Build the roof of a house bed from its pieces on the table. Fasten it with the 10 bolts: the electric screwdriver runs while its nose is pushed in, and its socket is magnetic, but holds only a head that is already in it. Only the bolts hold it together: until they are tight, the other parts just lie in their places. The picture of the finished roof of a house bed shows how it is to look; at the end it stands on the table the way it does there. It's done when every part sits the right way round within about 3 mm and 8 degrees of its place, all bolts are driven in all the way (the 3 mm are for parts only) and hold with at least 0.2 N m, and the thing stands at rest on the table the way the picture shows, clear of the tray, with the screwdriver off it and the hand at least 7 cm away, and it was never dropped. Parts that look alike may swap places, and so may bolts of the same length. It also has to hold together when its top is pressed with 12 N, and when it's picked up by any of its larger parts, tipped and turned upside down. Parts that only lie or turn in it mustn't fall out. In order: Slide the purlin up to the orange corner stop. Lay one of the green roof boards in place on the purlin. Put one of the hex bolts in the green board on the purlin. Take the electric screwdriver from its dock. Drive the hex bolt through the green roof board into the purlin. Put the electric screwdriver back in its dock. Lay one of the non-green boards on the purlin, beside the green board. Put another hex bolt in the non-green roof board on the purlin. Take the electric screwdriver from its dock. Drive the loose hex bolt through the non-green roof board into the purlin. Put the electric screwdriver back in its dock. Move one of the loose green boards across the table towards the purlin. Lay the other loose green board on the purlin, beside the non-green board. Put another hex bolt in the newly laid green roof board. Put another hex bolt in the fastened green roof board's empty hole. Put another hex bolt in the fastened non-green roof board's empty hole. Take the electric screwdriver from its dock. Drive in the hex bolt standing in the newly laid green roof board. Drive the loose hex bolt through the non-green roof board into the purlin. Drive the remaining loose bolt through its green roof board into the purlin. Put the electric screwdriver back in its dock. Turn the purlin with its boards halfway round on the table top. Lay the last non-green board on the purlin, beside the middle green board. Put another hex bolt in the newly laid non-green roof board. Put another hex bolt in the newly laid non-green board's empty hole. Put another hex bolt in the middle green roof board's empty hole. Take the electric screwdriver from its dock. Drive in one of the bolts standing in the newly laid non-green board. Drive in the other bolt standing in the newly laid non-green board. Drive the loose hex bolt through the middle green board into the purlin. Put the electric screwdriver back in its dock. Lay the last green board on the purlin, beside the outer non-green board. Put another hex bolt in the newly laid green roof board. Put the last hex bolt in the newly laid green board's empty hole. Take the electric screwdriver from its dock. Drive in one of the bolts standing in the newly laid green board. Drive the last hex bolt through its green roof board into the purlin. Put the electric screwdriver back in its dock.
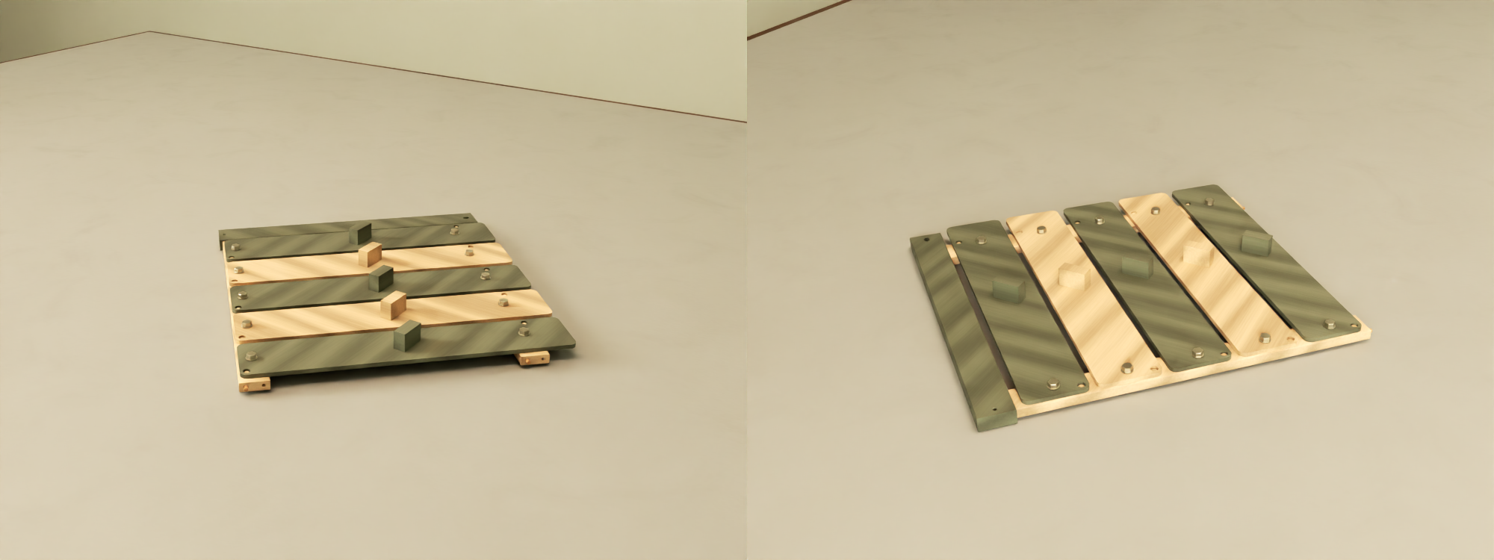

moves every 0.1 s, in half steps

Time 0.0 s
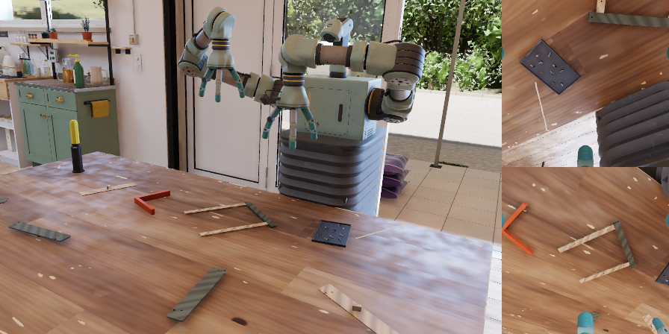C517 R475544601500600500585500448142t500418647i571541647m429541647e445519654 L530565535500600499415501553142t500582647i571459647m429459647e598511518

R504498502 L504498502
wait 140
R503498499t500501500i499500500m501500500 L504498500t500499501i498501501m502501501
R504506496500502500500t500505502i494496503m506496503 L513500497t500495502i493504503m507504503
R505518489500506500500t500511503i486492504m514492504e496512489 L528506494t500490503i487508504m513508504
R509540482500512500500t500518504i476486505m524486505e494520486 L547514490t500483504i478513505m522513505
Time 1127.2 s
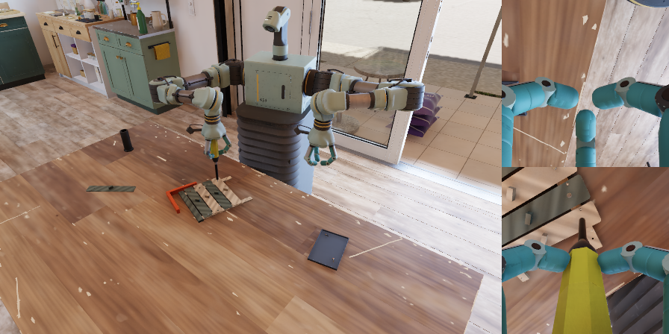C534 R461676534498600501542500591025t500477633i517510632m483509631e407623576 L559668502499600499497500600015t500515632i513492633m486492633e629608512

R493498502
R496498501
R500500500
R502500501
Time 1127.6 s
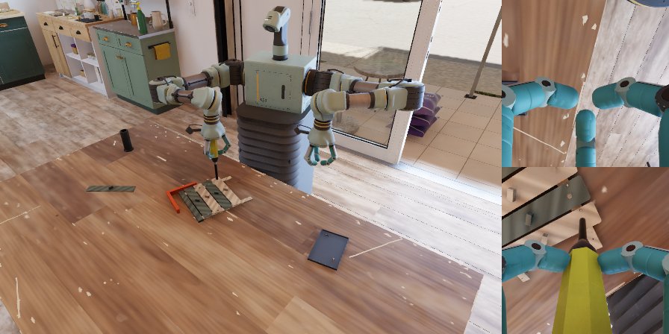C534 R460676534499600501542499591025t500477633i517510632m484509631e407623576 L559668502499600499497501600015t500515632i513492633m486492633e629608512

hold
hold
hold
hold
Re499468502
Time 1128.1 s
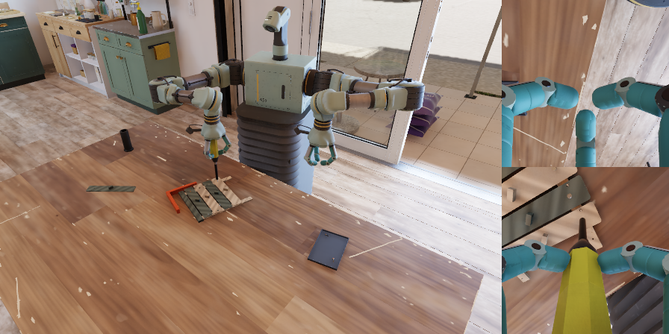C534 R461676534499600502542499591025t500477633i517510632m484509631e407623576 L559668502499600499497501600015t500515632i513492633m486492633e629608512

hold
R499496502
R501492503
R501486503
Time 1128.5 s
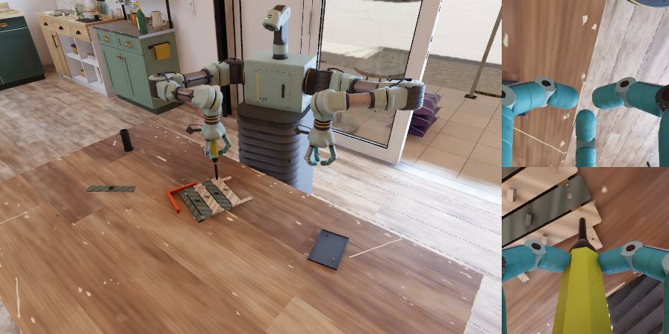C534 R461676534498600502542499591025t500477633i517510632m484509631e407618576 L559668502499600499497501600015t500515632i513492633m486492633e629607511

R501480503
R502482501
R502486501
R502492501501500498500
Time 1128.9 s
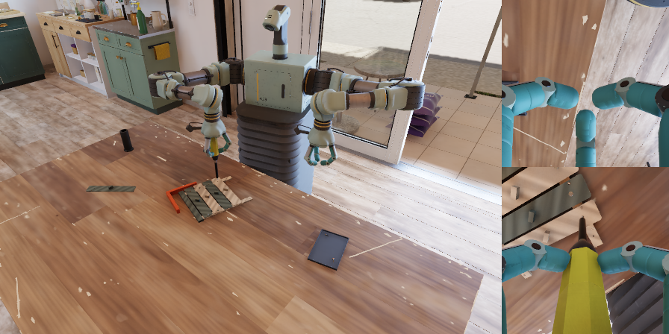C534 R461673534499600501542499591025t500477633i517510632m484509631e407617576 L559668502499600499497501600015t500515632i513492633m486492633e629607512

hold
hold
hold
hold
hold
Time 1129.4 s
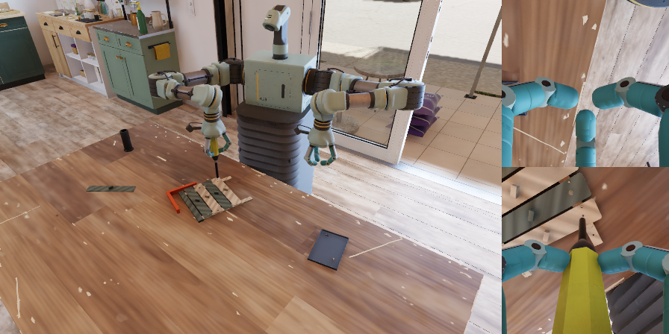C534 R461673533499600502542499591025t500477633i517510632m484509631e407617576 L559668502499600499497501600015t500515632i513492633m486492633e629607512

hold
hold
hold
hold
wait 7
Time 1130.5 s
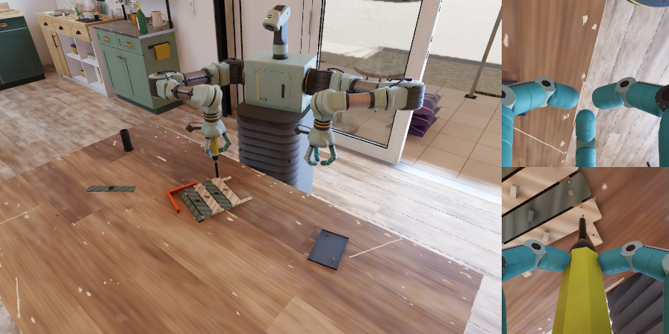C534 R461673533499600502542499591025t500477633i517510632m484509631e407617576 L559668502499600499497501600015t500515632i513492633m486492633e629607512

hold
hold
hold
hold
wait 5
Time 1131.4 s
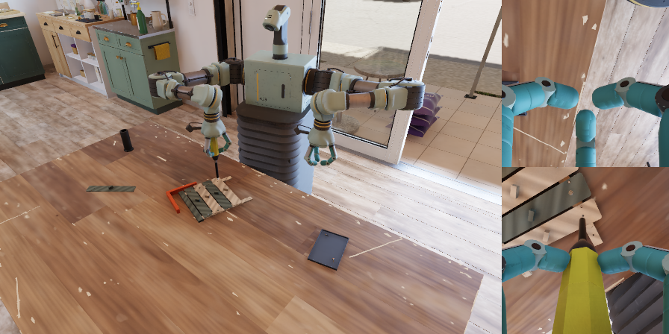C534 R461673533499600502542499591025t500477633i517510632m484509631e407617576 L559668502499600499497501600015t500515632i513492633m486492633e629607512

hold
hold
hold
hold
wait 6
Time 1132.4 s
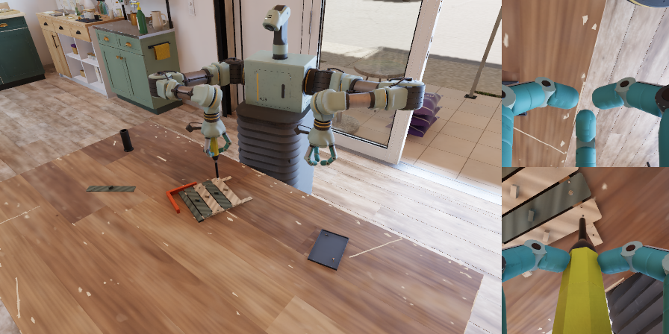C534 R461673533499600502542499591025t500477633i517510632m484509631e407617576 L559668502499600499497501600015t500515632i513492633m486492633e629607512

R499498504
R499502504t500511492
R497506503
R497508503m508492493
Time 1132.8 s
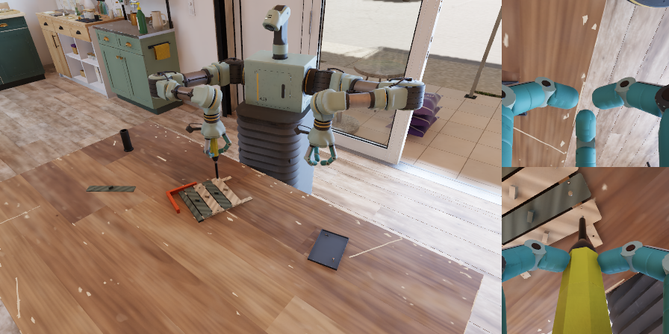C534 R461674534499600502542499591025t500477633i517510632m484509631e407618576 L559668502499600499497501600015t500515632i513492633m486492633e629607512

R496508505
R499506504
R499504504
R499502502
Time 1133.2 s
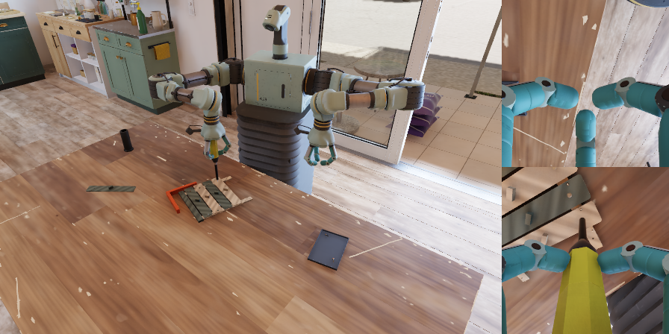C534 R461676534499600502542499591025t500477633i517510632m484509631e407619577 L559668502499600499497501600015t500515632i513492633m486492633e629607512

hold
R499500502
R501500503
hold
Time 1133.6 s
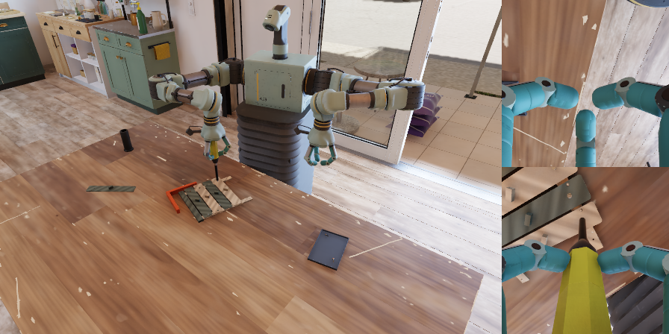C534 R461677534499600502542499591025t500477633i517510632m484509631e407619577 L559668502499600499497501600015t500515632i513492633m486492633e629607512

R503500505
R500500506
R498500506
R497500503i493494495
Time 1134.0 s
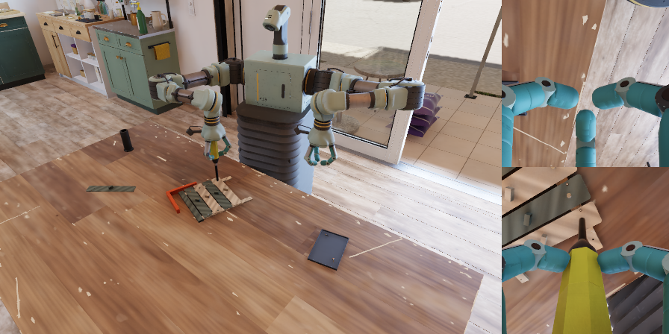C534 R461677534499600501542499591025t500477633i517509632m484509631e407620577 L559668502499600499497501600015t500515632i513492633m486492633e629607512

R496500501
hold
R498500499
R500500500
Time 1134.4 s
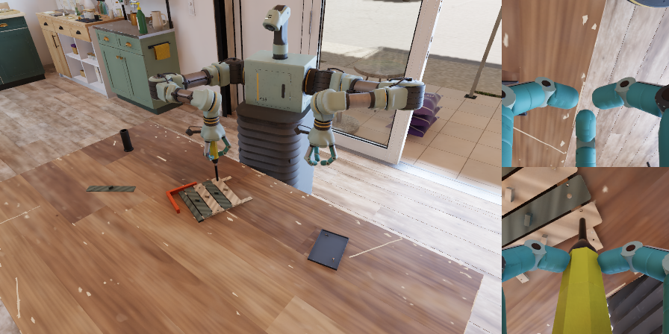C534 R460677534500600502542498591025t500477633i517510632m484509631e406620577 L559668502499600499497501600015t500515632i513492633m486492633e629607512

R502500501499500502500
R503500503
R503498505
R500498506
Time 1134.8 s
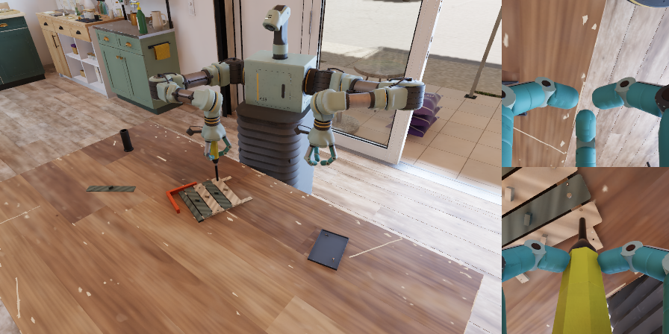C534 R461677534499600502542499591025t500477633i518510632m484509631e407620576 L559668502499600499497501600015t500515632i513492633m486492633e629607511

R498498508
R494498504
hold
R497498501
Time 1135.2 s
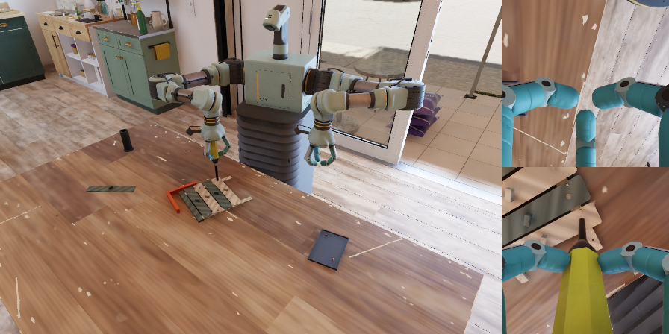C534 R460677534499600501542499591025t500477633i517510632m483509631e406620577 L559668502499600499497501600015t500515632i513492633m486492633e629607512

R500500500
hold
hold
hold
hold
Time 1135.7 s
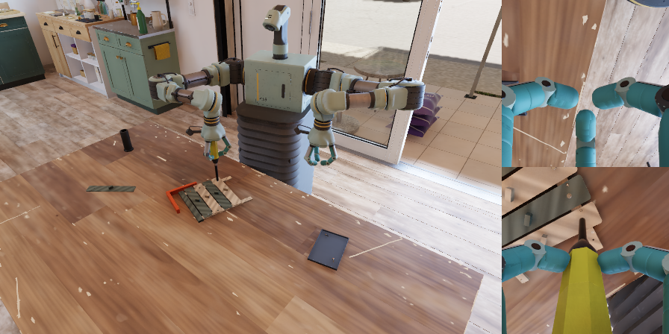C534 R461677534499600502542499591025t500477633i517510632m483509631e407620577 L559668502499600499497501600015t500515632i513492633m486492633e629607512

hold
Re503482499
hold
R499498502
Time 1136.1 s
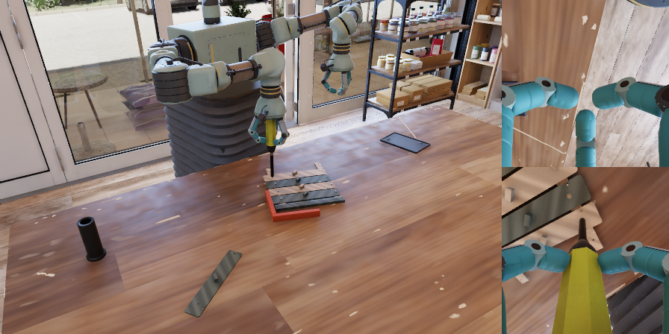C530 R511632517498600500434499575025t500477633i517510632m483509631e450572485 L579623595500600499407500537015t500515632i513492633m486492633e598562662

hold
hold
hold
hold
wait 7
